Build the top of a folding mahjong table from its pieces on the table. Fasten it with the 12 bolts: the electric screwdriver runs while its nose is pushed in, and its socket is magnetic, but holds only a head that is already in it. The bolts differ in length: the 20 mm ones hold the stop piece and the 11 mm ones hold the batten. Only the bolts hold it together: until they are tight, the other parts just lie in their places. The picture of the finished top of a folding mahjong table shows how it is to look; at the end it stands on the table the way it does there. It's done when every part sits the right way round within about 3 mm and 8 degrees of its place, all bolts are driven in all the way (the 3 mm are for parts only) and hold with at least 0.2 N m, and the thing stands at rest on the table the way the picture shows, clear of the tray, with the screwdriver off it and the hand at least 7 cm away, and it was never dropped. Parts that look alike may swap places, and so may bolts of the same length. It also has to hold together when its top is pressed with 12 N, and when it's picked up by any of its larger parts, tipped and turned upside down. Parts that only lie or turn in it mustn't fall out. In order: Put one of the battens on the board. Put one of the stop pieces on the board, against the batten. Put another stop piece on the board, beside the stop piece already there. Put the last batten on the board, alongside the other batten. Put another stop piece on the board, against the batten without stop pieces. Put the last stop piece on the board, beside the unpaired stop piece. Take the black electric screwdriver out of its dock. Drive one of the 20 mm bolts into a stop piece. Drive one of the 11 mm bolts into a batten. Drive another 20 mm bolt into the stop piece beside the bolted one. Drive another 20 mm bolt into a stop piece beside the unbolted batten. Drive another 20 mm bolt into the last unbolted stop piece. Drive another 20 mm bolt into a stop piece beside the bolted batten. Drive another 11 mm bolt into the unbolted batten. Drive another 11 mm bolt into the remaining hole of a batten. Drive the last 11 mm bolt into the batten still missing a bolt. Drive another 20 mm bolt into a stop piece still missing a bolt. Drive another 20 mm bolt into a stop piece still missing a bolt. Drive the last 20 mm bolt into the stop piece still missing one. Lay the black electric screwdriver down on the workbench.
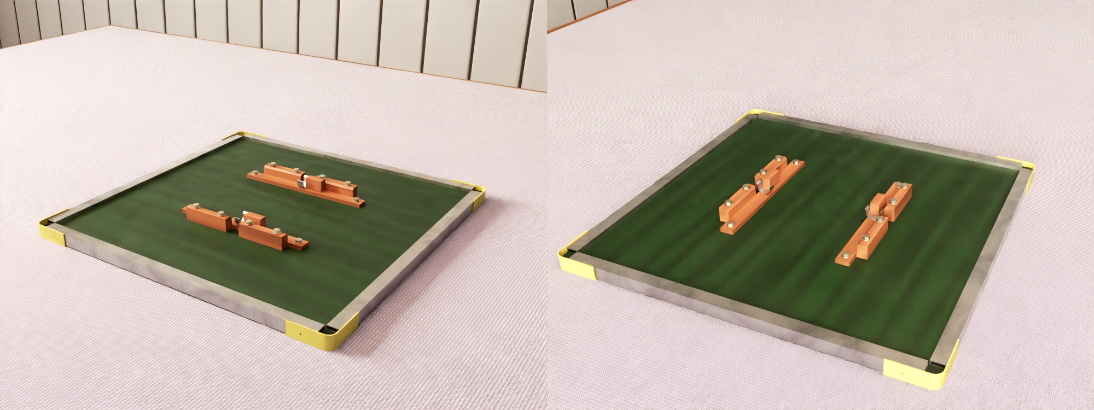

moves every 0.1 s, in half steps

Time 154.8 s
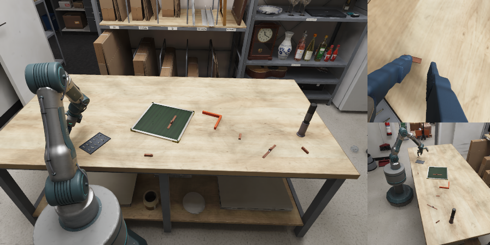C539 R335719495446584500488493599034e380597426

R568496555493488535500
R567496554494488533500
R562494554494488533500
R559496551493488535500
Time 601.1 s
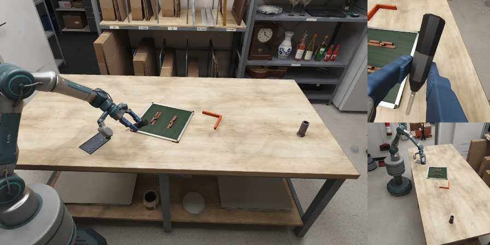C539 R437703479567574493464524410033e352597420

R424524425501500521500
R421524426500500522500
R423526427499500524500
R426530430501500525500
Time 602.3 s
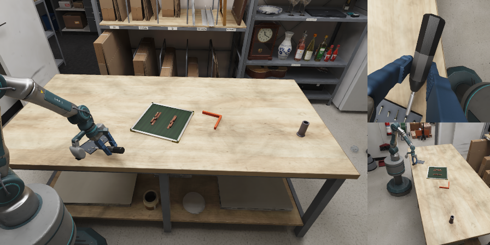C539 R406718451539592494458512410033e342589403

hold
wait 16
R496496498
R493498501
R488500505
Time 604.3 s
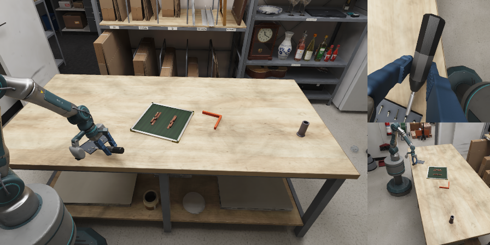C539 R406718451539592494458512410033e342589404

R487502507
R488502505
R488502505
R488500505
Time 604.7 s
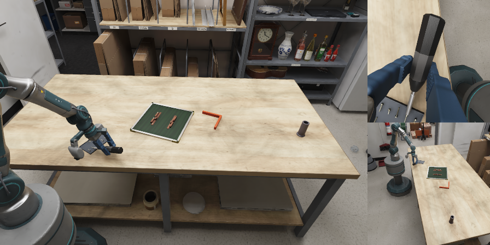C539 R403720453539592494458512410033e342589405

R487500507
R488500505
R492500503
hold
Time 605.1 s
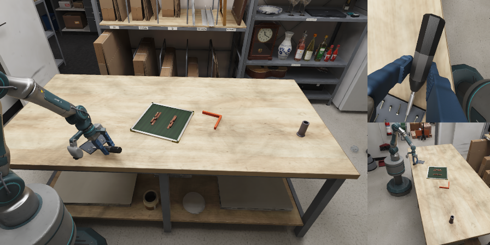C539 R401721454539592494458512410033e342589406

hold
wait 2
R496496498
R489498499499502497500
R484498501499504497500
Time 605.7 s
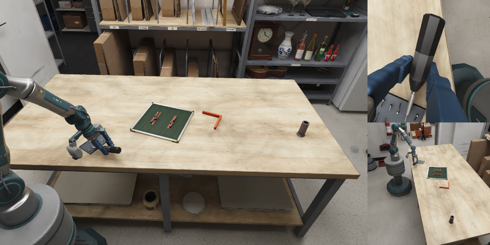C539 R400721455538592494457512410033e342589406

R482498500
R482498500497502496500
R484498501497502496500
R483498503497504496500
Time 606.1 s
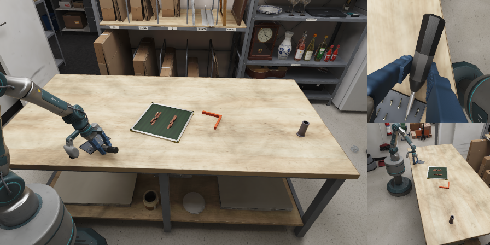C539 R397721455538592494455512411033e341589406

R483498503
R486498502
hold
hold
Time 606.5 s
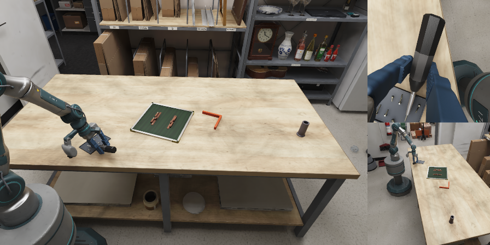C539 R395721456538592493455512412033e340589406

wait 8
R498498499497502496500
R494498499
R489498499497504496500
R484498501
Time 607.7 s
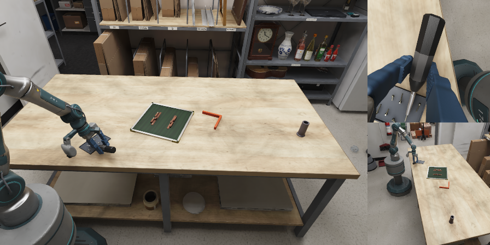C539 R394721456538592492453512413033e340589407

R485498503497502496500
R486498502497502496500
R487498503
R487498504497502496500
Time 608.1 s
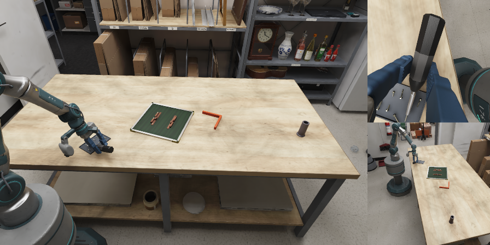C539 R391721457538592492452512413033e339589407

R487498504
R487498503
R491498500496502498500
R494496499487506503500
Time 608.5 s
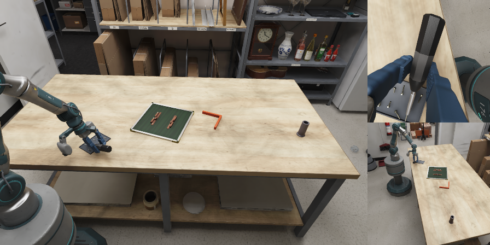C539 R389721458538592491451512414033e338589408

R492494498477510511500
R494494499470512514500
R494494499472512515500
R494494499483508507500
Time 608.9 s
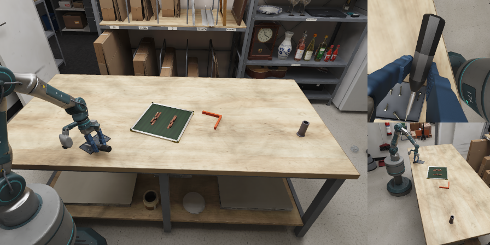C539 R388720457526592472444491418033e342592415

R496496500493504501500
hold
hold
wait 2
R498496499
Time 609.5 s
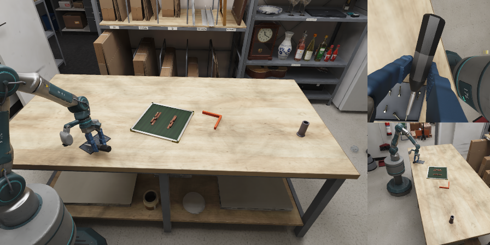C539 R387720457524592469443488419033e343593417

R498492499
R496490500
hold
R498492499
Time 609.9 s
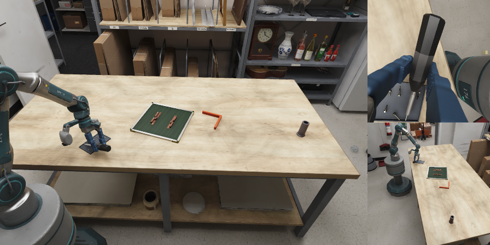C539 R387719457525591468442488419033e342593416

R501490498
R506486492
R512480486
R515478479
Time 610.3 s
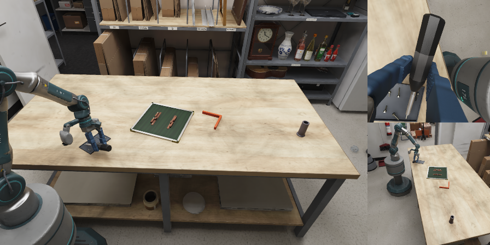C539 R389716455525592469443488419033e342592414

R514478473
R509482478
R504488488
hold
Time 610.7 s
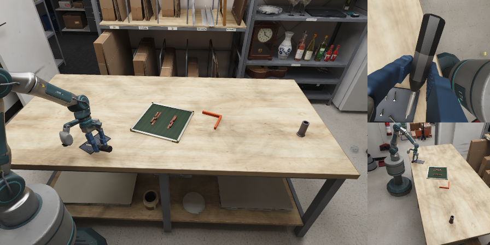C539 R391714452525592469443488419033e342590410

hold
hold
hold
hold
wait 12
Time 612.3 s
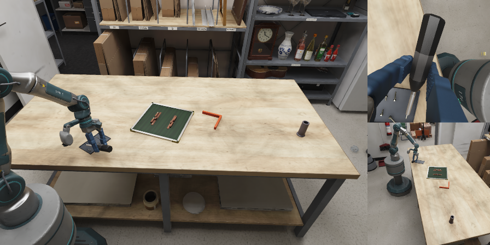C539 R391714452525592469443488419033e342590411

hold
hold
hold
hold
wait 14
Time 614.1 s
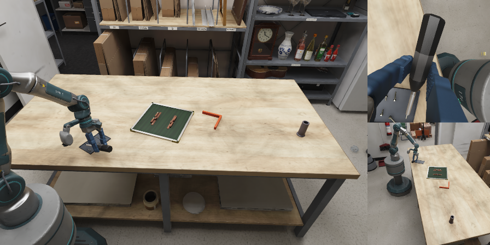C539 R391714452525592469443488419033e342590411

hold
hold
hold
hold
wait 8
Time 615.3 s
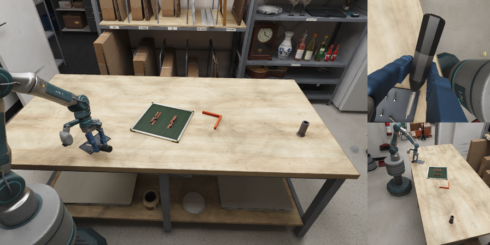C539 R391714452525592469443488419033e342590411

hold
hold
R502486501
R507474504499500497500
R521462515497496492500
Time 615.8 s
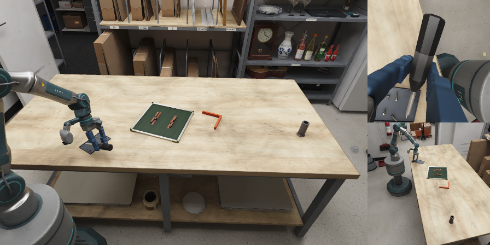C539 R392712452525591468443488419033e341590410

R539458533492490485500
R555456551489484478500
R567456561487482473500
R575454565489480469500
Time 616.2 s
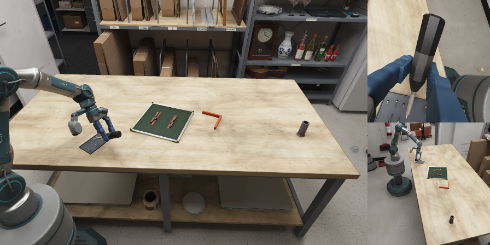C539 R403704462540585465449489415033e343593416

R576458566490480470500
R579462565491482473500
R581464566491482473500
R582466569493484474500
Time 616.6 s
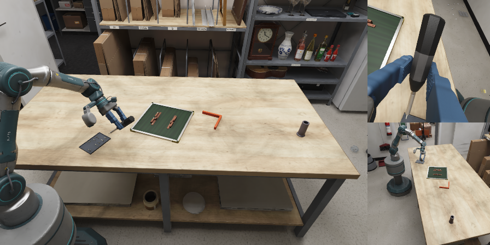C539 R422696478562571466460491409033e347598426

R582468569495484475500
R584470568495484475500
R587472567495484475500
R589476568497486476500
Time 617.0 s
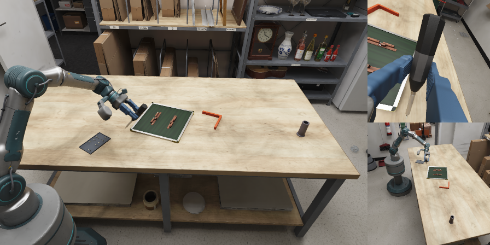C539 R440691493576558470468493406033e353606436

R590478566497486476500
R588476565497484476500
R585474566498484474500
R587472567498484472500
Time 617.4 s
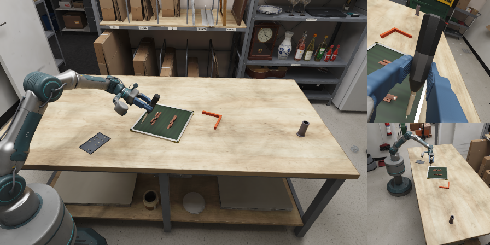C539 R457687505585546475475494403033e360617445

R588476570498484472500
R584476568498482470500
R581478566499480468500
R573478560499480466500
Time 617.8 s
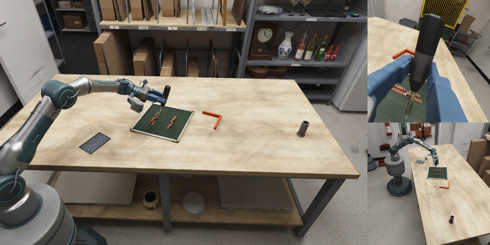C539 R477683522596524486487497401033e368631453

R564482555502480465500
R551486549501480467500
R543492540501482471500
R535498529502486479500
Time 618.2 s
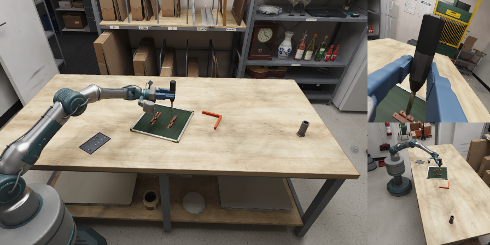C539 R488681532600503499499499400033e374643457

R528506521501492485500
R519510512502496492500
R507512504
R501506498501498498500
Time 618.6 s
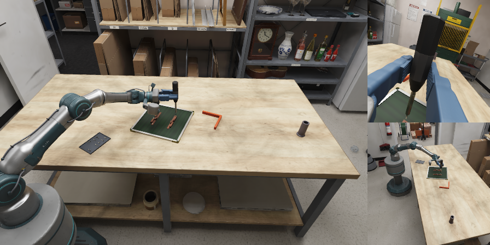C539 R491684534600498501501500400033e377650459

hold
hold
hold
hold
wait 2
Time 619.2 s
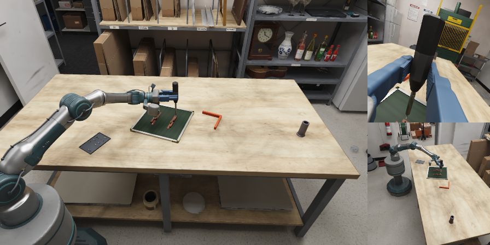C539 R491685534600498502502500400033e377651459

hold
hold
hold
hold
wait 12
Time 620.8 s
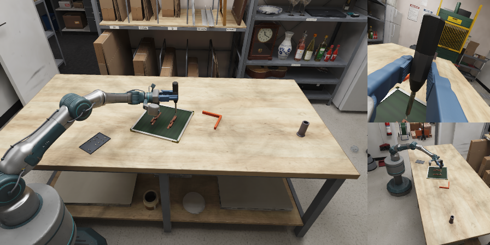C539 R491685534600498502502500400033e377651459

hold
hold
hold
hold
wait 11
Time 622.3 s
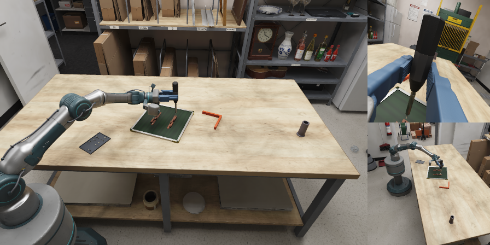C539 R491685534600498502502500400033e377651459

hold
hold
hold
hold
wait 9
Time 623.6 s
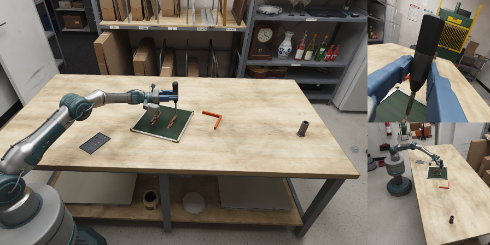C539 R491685534600498502502500400033e377651459

hold
hold
hold
hold
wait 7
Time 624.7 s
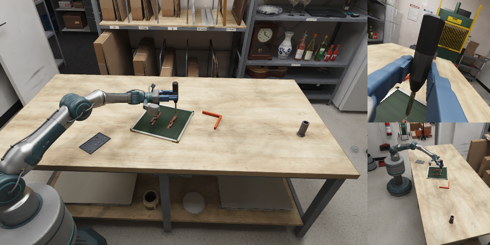C539 R491685534600498502502500400033e377651459

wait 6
R497496496
R497500496
R497504496
R496506498
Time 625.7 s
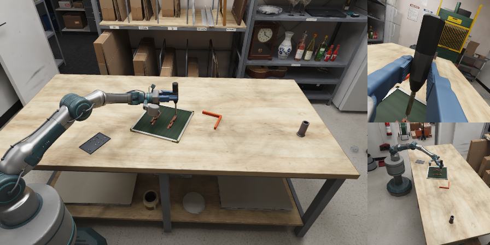C539 R491686534600498502502500400033e377651459

R496504498
R495502497
R496502495
R497504496
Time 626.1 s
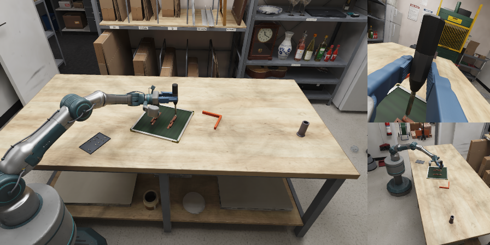C539 R491688534600498502502500400033e377652459

R497504496
hold
hold
hold
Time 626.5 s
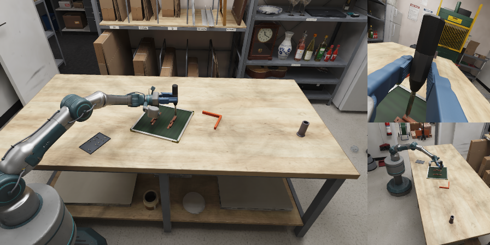C539 R491689534600498502502500400033e378652459

hold
R498494499
R498496499
R499502497
R500504496
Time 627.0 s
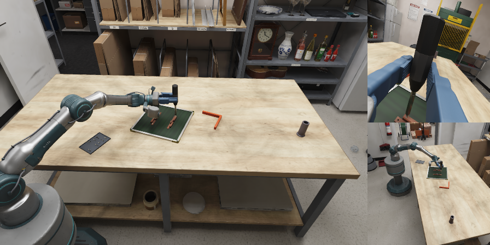C539 R491690534600498502502500400033e378653459

R500506496
R497504496
R495502497
R495502497
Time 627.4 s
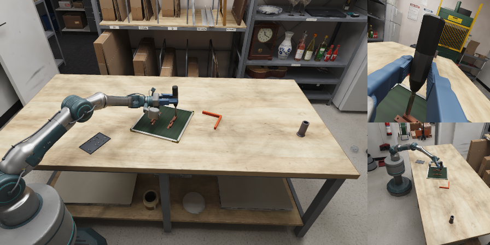C539 R491691534600498502502500400033e378654460

R497504496
R497506496
R497508496
hold
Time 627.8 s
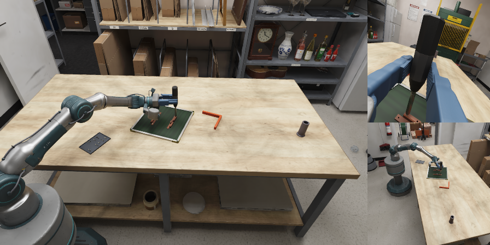C539 R491692534600498502502501400033e378654460

R497506496
hold
hold
R498506499
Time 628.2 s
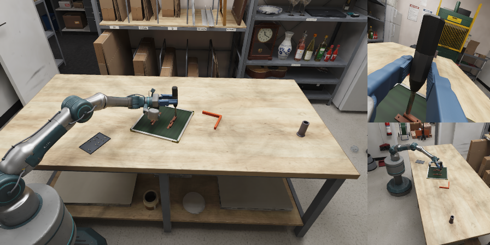C539 R491692534600497502502501400033e378654460

hold
hold
hold
hold
